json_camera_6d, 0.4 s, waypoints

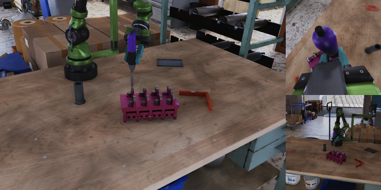R -41 -137 1062, -22 94 -25, -96 -16 25, 33. Camera 631, 2 -87 -49
{"arm": {"position": [-0.041, -0.137, 1.062], "rotation": [-0.192, -0.291, -0.937, -0.956, -0.159, 0.246], "gripper": 0.033}}

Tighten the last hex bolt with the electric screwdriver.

{"arm": {"position": [-0.042, -0.133, 1.064], "rotation": [-0.191, -0.290, -0.938, -0.956, -0.163, 0.245], "gripper": 0.000}}
